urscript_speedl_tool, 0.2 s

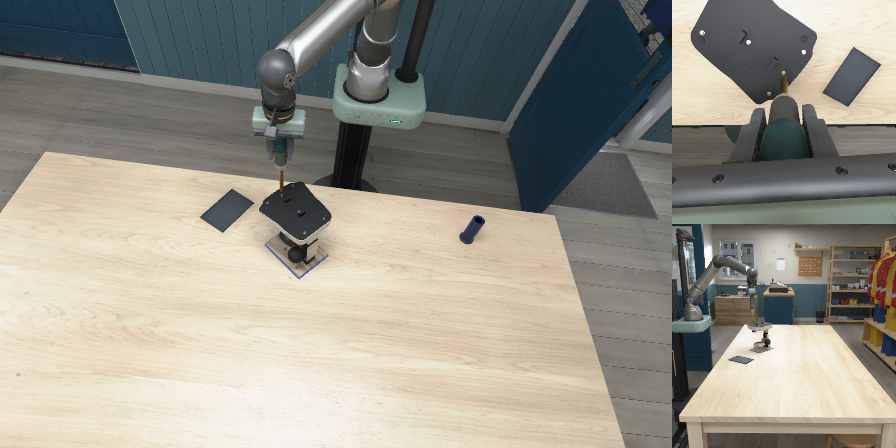R -72 674 665, 0 100 0, -100 0 0, 34. Base. Camera 1788, 8 82 57, 100 -9 0

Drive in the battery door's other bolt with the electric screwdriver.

speedl(in_tool([0.001, -0.002, 0.005, 0.00, 0.00, 0.00]), a=5)
rq_move(199)
set_base([0.000, 0.000, 0.00])
